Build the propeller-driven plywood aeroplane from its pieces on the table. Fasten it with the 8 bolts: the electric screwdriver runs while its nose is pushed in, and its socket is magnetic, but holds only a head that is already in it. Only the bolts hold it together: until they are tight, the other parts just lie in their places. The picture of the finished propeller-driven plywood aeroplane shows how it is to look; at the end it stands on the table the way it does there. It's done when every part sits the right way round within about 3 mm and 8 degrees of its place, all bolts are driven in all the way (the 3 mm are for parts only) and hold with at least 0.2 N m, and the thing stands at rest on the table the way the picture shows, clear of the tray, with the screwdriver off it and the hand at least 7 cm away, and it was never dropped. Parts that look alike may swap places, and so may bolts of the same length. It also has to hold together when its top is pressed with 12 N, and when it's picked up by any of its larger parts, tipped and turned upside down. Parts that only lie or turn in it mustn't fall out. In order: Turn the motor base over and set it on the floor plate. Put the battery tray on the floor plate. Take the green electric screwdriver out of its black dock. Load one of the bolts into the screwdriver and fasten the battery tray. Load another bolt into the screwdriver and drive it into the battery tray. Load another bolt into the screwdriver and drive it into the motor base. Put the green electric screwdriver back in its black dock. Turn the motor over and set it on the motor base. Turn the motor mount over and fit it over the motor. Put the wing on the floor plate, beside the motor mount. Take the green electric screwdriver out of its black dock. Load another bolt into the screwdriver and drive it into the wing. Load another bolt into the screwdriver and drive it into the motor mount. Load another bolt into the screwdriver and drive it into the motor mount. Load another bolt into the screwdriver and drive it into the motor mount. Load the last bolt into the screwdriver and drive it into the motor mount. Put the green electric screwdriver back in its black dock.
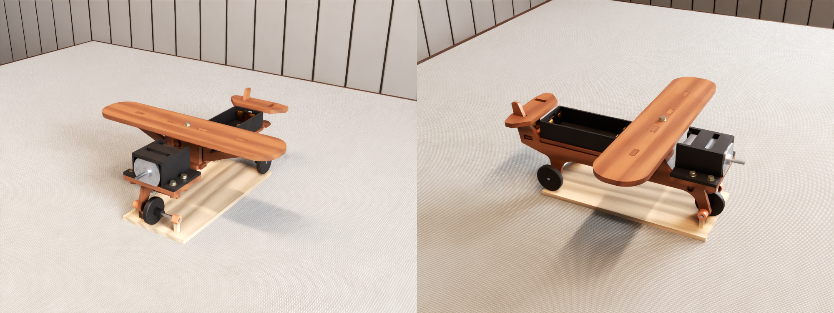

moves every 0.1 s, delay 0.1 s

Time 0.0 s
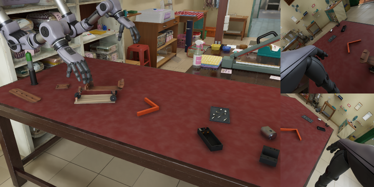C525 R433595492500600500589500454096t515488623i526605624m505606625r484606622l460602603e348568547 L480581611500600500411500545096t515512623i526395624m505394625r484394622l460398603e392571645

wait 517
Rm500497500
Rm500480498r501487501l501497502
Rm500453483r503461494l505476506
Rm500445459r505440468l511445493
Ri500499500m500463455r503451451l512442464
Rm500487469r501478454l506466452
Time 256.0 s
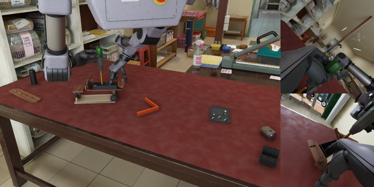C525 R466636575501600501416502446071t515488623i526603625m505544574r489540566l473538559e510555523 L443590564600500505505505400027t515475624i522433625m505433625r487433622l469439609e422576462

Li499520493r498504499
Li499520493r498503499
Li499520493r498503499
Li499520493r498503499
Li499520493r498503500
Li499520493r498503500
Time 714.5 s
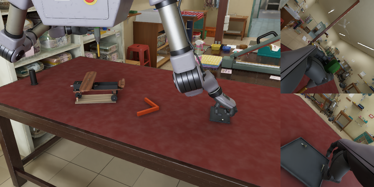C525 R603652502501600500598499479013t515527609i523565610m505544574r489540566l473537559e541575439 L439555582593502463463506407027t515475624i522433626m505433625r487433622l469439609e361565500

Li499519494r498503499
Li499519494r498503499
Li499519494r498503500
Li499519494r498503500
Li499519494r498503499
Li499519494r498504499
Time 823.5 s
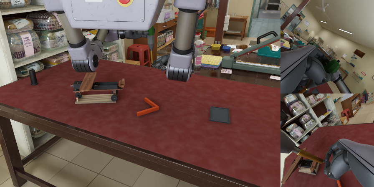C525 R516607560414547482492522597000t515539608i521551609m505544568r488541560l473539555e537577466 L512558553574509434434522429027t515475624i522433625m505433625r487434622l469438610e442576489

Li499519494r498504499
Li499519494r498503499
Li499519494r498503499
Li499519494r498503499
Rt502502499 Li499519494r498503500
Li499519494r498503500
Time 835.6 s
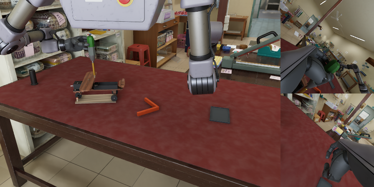C525 R579598536496600500521501598005t516532608i522560610m505544574r489540566l473538560e552580441 L430573553587506451450510414027t515475624i522433625m505433625r488434622l469438610e365548480

L454510501498497500500i499519494r498503499
L466511501498498501500i499519494r498503499
L481516500i499519494r498503499
L491524500i499519494r498503499
L499527500i499519494r498503500
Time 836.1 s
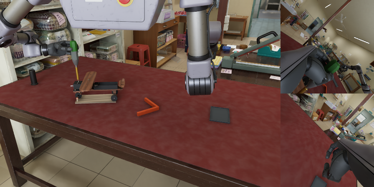C525 R579598536500600500521500598005t516532608i522560610m505544574r489540566l473538560e552580442 L412579553589505455455507411027t515475624i522433626m505433625r488434622l469438610e363545481

L501526500i499519494r498502500
L501517500i499519494r498503499
L500508501i499519494r498504499
Li499519494r498504499
Li499519494r498503499
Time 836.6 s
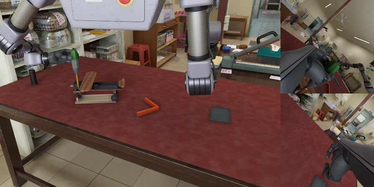C525 R580598536500600500521500598005t516532608i522560610m505544574r489540566l473538560e552580442 L412590553589505455454507411027t515475624i522433626m505433625r487433622l469438610e370552484

L500499500i499519494r498503499
Li499519494r498503499
Li499519494r498503499
Li499519494r498503500
Li499519494r498503500
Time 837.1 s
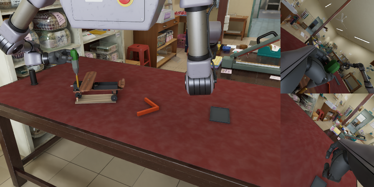C525 R579598536500600500521500598005t516532608i522560610m505544574r489540566l473538560e552580442 L412590553589505455454507411027t515475624i522433626m505433625r487433622l469438610e370552484

Li499519494r498503499
Li499519494r498504499
Li499519494r498504499
Li499519494r498503499
Li499519494r498503499
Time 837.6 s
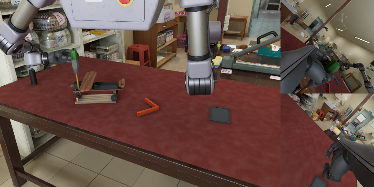C525 R579598536500600500521500598005t516532608i522560610m505544574r489540566l473538560e552580442 L412590553589505455454507411027t515475624i522433626m505433625r487433622l469438610e370552484

Li499519494r498503499
Li499519494r498503499
Li499519494r498503500
Li499519494r498503500
Li499519494r498503499
Li499519494r498504499
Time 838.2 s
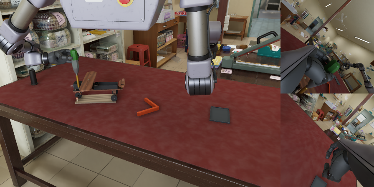C525 R579598536500600500521500598005t516532608i522560610m505544574r489540566l473538560e552580442 L412590553589505455454507411027t515475624i522433626m505433625r487433622l469438610e370552484

Li499519494r498504499
Li499519494r498503499
Li499519494r498503499
Lt505467488i499519494r498503499
Li499519494r498503500
Li499519494r498503500
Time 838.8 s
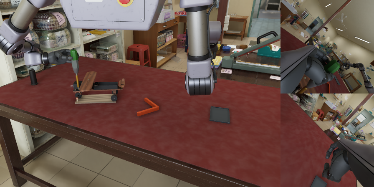C525 R579598536500600500521500598005t516532608i522560610m505544574r489540566l473538560e552580442 L412590553589505455454507411027t515475624i522433626m505433625r487433622l469438610e370552484

Li499519494r498503499
Li499519494r498504499
Li499519494r498504499
Li499519494r498503499
Li499519494r498503499
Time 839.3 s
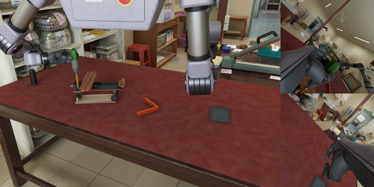C525 R579598536500600500521500598005t516532608i522560610m505544574r489540566l473538560e552580442 L412590553589505455454507411027t515475624i522433626m505433625r487434622l469438610e370552484

Li499519494r498503499
Li499519494r498503499
Li499519494r498503500
Li499519494r498503500
Li499519494r498503499
Li499519494r498504499
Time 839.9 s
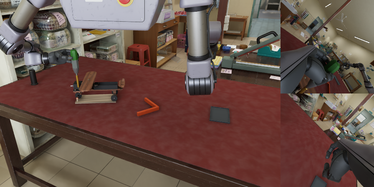C525 R579598536500600500521500598005t516532608i522560610m505544574r489540566l473538560e552580442 L412590553589505455454507411027t515475624i522433626m505433625r487433622l469438610e370552484

Li499519494r498504499
Li499519494r498503499
Li499519494r498503499
Li499519494r498503499
Li499519494r498503499
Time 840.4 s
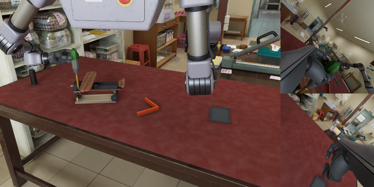C525 R579598536500600500521500598005t516532608i522560610m505544574r489540566l473538560e552580442 L412590553589505455454507411027t515475624i522433626m505433625r487433622l469438610e370552484

Li499519494r498503500
Li499519494r498503500
Li499519494r498503499
Lt505467488i499519494r498504499
Li499519494r498504499
Li499519494r498503499
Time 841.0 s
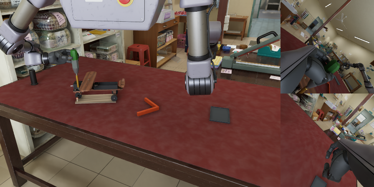C525 R579598536500600500521500598005t516532608i522560610m505544574r489540566l473538560e552580442 L412590553589505455454507411027t515475624i522433626m505433625r487434622l469438610e370552484

Li499519494r498503499
Li499519494r498503499
L500499501i499519494r498503500
L500500503i499519494r498503500
R500500500 L499500505i499519494r498503499
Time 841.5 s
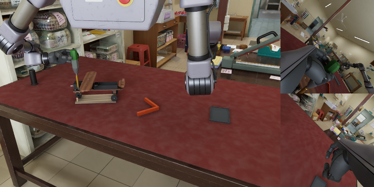C525 R579598536500600500521500598005t516532608i522560610m505544574r489540566l473538560e552580442 L412590553589505455454507411027t516475624i522433626m505433625r487433622l469438610e370552485

L499501505i499519494r498504499
L500501504i499519494r498504499
Li499519494r498503499
L500501501i499519494r498503499
L499502500i499519494r498503499
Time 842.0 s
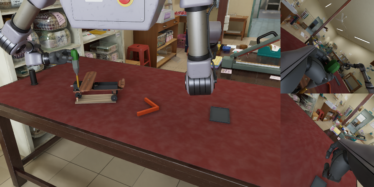C525 R580598536500600500521500598005t516532608i522560610m505544574r489540566l473538560e552580441 L412590555589505454454507411027t516475624i522433626m505433625r488434622l469438610e371553487

L500502500i499519494r498503499
Li499519494r498503499
L500501500i499519494r498503500
Li499519494r498502500
Li499519494r498503499
Li499519494r498504499
Li499519494r498503499
Li499519494r498503499
Li499519494r498503499
Li499519494r498503500
Li499519494r498502500
L500501500500500500500t503468488i499519494r498503499
L500501500501500498500i499519494r498504499
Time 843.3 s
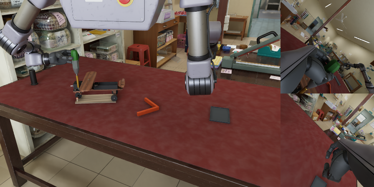C525 R579598536500600500521500598005t516532608i522560610m505544574r489540566l473538560e552580441 L412591555589505455454507411027t516475624i522432626m505433625r488434622l469438610e372553487

L500502500503500497500i499519494r498503499
L501503499503500497500i499519494r498503500
L501504499i499520494r498502500
Li499520494r498502500
Li499520494r498503499
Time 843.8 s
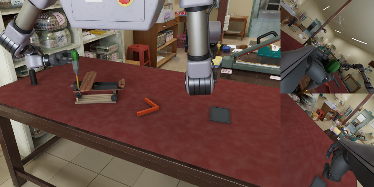C525 R579598536500600500521500598005t516532608i522560610m505544574r489540566l473538560e552580441 L412592555589503455455512412027t517475624i522432626m505433625r488434622l469438610e374555488

Li499520494r498503499
L500499501i499520494r498503499
Li499520494r498503499
Lt502468488i499520494r498503500
L500499500i499520493r498502500
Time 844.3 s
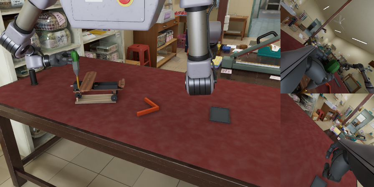C525 R579598536500600500521500598005t516532608i522560610m505544574r489540566l473538560e552580441 L412592555589503455455511412027t516475624i522432626m505433625r488434622l469438610e374555489

Li499520493r498503499
Li499520493r498504499
Li499519494r498503499
L500499500501500499500i499519494r498503499
Li499519494r498503499
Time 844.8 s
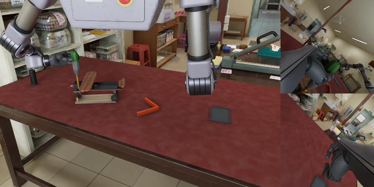C525 R580598536500600500521500598005t516532608i522560610m505544574r489540566l473538560e552580442 L412592555589503455455511412027t516475624i522432626m505433625r488434622l469438610e374555489

L500500501499500501500i499520494r498503500
L500502501497500503500i499520493r498502500
L500504500497500503500i499520493r498503499
L500504500i499520493r498504499
L500504501i499519494r498504499
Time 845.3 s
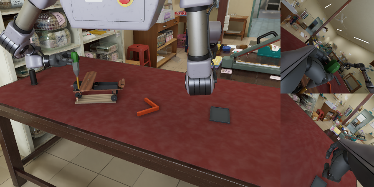C525 R579598536500600500521500598005t516532608i522560610m505544574r489540566l473538560e552580441 L412593555589504455454507411027t515475624i522433626m505433625r488434622l469438610e374555488

L500505500i499519494r498504499
Li499519494r498504499
Li499519494r498504499
L500502499500500501500i499519494r498504499
L500503499i499519494r498504499
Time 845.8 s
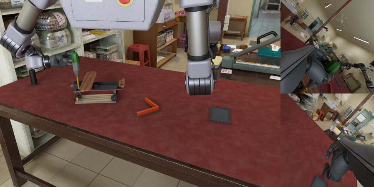C525 R579598536500600500521500598005t516532608i522560610m505544574r489540566l473538560e552580441 L412594555589504455454508411027t516475624i522432626m505433625r488434622l469438610e374555489

Li499519493r498504499
Li499519493m500510497r498504499
L500503499i499519494r498504499
Li499519494r498504499
L500504498i499520494r498504499
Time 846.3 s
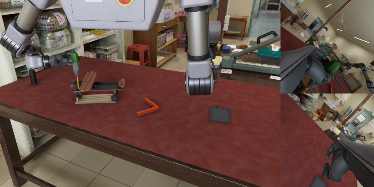C525 R579598536500600500521500598005t516532608i522560610m505544574r489540566l473538560e552580441 L412594555589505455454508411027t516475624i522432626m505433625r488434622l469438610e375555489

Li499520493r498504499
Li499520493r498504499
Lt502468488i499520493r498504499
Li499520494r498504499
L500503499i499520494r498504499
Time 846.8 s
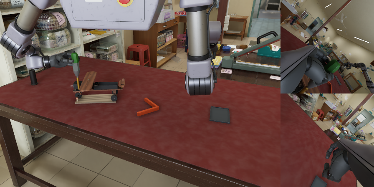C525 R579598536500600500521500598005t516532608i522560610m505544574r489540566l473538560e552580441 L412595555589505455454508411027t516475624i522432626m505433625r488434622l469438610e375555489

L500504499i499520494r498504499
Li499520493m500510496r498504499
Li499520493r498504499
Li499520493r498504499
Li499519493r498504499
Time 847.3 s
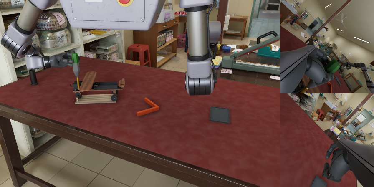C525 R579598536500600500521500598005t516532608i522560610m505544574r489540566l473538560e552580441 L412595555589505455454508411027t516475624i522432626m505433625r488434622l469438610e375555489

L500504498i499519493r498504499
Li499519494r498504499
Li499519494r498504499
Li499519494r498504499
Li499520494r498504499
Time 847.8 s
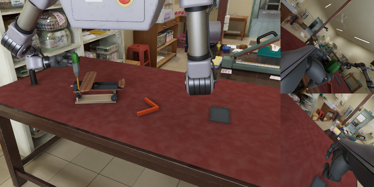C525 R579598536500600500521500598005t516532608i522560610m505544574r489540566l473538560e552580441 L412595555589505455454508411027t516475624i522432625m505433625r488434622l469438610e375555489

L500504499i499520494r498504499
Lt501468488i499520494r498504499
Li499520493r498504499
Li499520493r498504499
Li499520493r498504499
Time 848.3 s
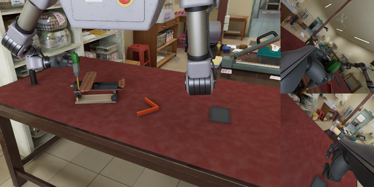C525 R579598536500600500521500598005t516532608i522560610m505544574r489540566l473538560e552580441 L412595555589505455454508411027t516475624i522432626m505433625r488434622l469438610e375556490

L500504499i499519494r498504499
Li499519494r498504499
Li499519494r498504499
Li499519493r498504499
Li499519493r498504499
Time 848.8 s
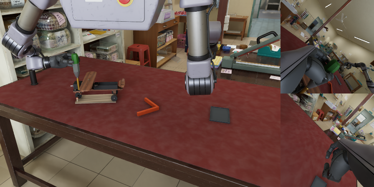C525 R579598536500600500521500598005t516532608i522560610m505544574r489540566l473538560e552580441 L412596555589505455454508411027t516475624i522432626m505433625r488434622l469438610e376556490

L500504498i499519494r498504499
Li499519494r498504499
Lt501466487i499518495m500508498r498502500
Li499519494m500509497r498503499
Lt501468488i499519494r498504499
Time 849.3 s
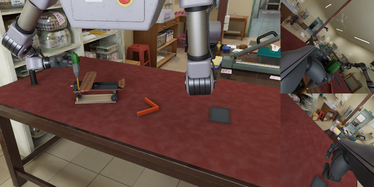C525 R579598536500600500521500598005t516532608i522560610m505544574r489540566l473538560e552580441 L412596555589505455455508411027t516475624i522432626m505433625r488434622l469438610e376556490

Li499520493r498505499
Li499520493r498504499
Li499520493r498504499
Li499520494r498505499
Li499520494r498505499
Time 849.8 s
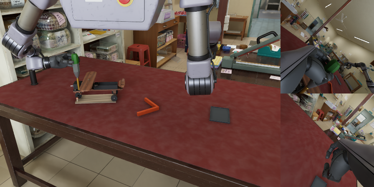C525 R579598536500600500521500598005t516532608i522560610m505544574r489540566l473538560e552580441 L412596555589505455454508411027t516475624i522432625m505433625r488434622l469438610e376556490

Li499520494r498505499
Li499520493r498505498
Li499520493m500510496r498505498
Li499520493r498505499
Li499519493r498504499
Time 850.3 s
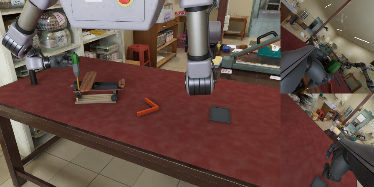C525 R579598536500600500521500598005t516532608i522560610m505544574r489540566l473538560e552580441 L412596555589505455454508411027t516475624i522432625m505433625r488434622l469438610e376556490

Li499519494r498504499
Li499519494r498505499
L500502499i499519494r498504499
L500500499i499520494r498505499
L500498499i499520494r498505499
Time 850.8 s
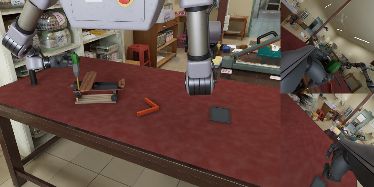C525 R579598536500600500521500598005t516532608i522560610m505544574r489540566l473538560e552580441 L412595555589505455454508411027t516475624i522432625m505433625r488434622l469438610e375556490

L500496498i499520493r498505499
L500496499i499520493r498505498
L500495499i499519493r498505498
L500493501i499519494r498505498
L499491502i499518494r498504499
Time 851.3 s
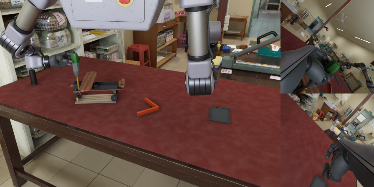C525 R580598536500600500521500598005t516532608i522560610m505544574r489540566l473538560e552580442 L412593555589505455454507411027t514475624i522433625m505433625r487433622l469438610e373554488

L499491501t504468488i499518494m500510497r498504499
L500491500i499518494r498504499
L500492499i499518494r498505499
L500494500i499518494r498505499
L500496501i499518494r498505498
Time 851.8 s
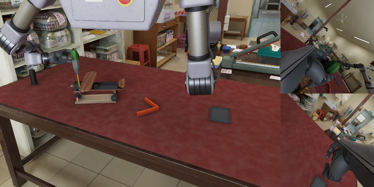C525 R579598536500600500521500598005t516532608i522560610m505544574r489540566l473538560e552580442 L412590555589505455454507411027t514475624i522433625m505433625r487433622l469438610e371553486

Li499518494r498505498
Li499518494r498505498
Lt505468488i499518494r498504499
Li499518494r498504499
Li499518494r498504499
Li499518494r498504499
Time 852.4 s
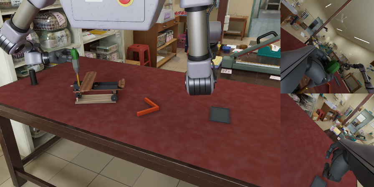C525 R580598536500600500521500598005t516532608i522560610m505544574r489540566l473538560e552580442 L412589555589505455454507411027t514475624i522433625m505433625r487433622l469438610e371553486

Li499518494r498504499
Li499518494r498504499
Li499518494r498504499
Li499518494r498504499
Lt505468488i499518494r498504499
Li499518494r498504499
Li499518494r498504499
Li499518494r498504499
Li499518494r498504499
Li499518494r498504499
Lt505468488i499518494r498504499
Li499518494r498504499
Li499518494r498504499
Li499518494r498504499
Lt506468488i499518494r498504499
Li499518494r498504499
Li499518494m500510496r498504499
Li499519494r498504499
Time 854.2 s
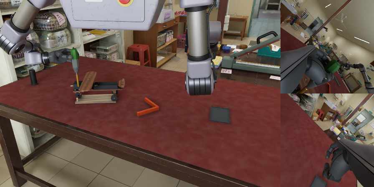C525 R580598536500600500521500598005t516532608i522560610m505544574r489540566l473538560e552580441 L412589555589505455454507411027t516475624i522433625m505433625r488434622l469438610e371553486

Li499519494r498503499
Lt504467488i499519494r498503499
Li499519494r498503499
Li499519494r498503499
Li499519494r498503499
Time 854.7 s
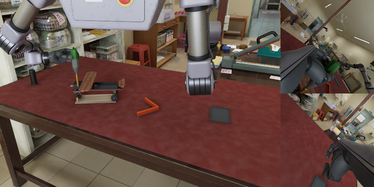C525 R580598536500600500521500598005t516532608i522560610m505544574r489540566l473538560e552580441 L412589555589505455454507411027t516475624i522433625m505433625r488434621l469438610e371553486

Li499519494r498503499
Li499519494r498503499
Li499519494r498503499
Li499519494r498503499
Li499519494r498503499
Li499519494r498503499
Li499519494r498503500
Li499519494r498502500
Li499519494r498503499
Li499519494r498504499
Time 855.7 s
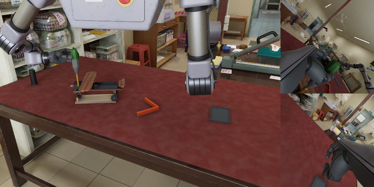C525 R580598536500600500521500598005t516532608i522560610m505544574r489540566l473538560e552580441 L412589555589505455454507411027t515475624i522433625m505433625r487433622l469438610e371553486

Li499519494r498504499
Li499519494r498503499
Li499519494r498503499
Li499519494r498503499
Li499519494r498503499
Li499519494r498503499
Li499519494r498503499
Li499519494r498503500
Li499519494r498503500
Li499519494r498503499
